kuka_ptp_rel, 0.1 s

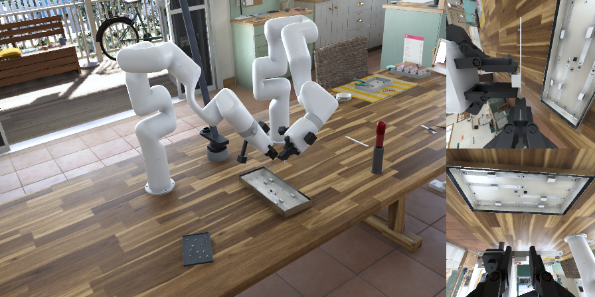R joints 14 -7 17 138 52 41 84, 413 -19 196, 1 58 -82, -100 1 0, 27. L joints 27 4 -6 133 79 53 143, 459 19 188, 0 -84 -55, 0 55 -84, 0. Camera 1476 -857 920, -76 46 -46, 55 83 -8

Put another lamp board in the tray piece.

R: PTP_REL {A1 -0.01, A2 0.02, A3 0.09, A4 -0.06, A5 -0.41, A6 -0.01, A7 0.37}
L: GRIP(0.0)
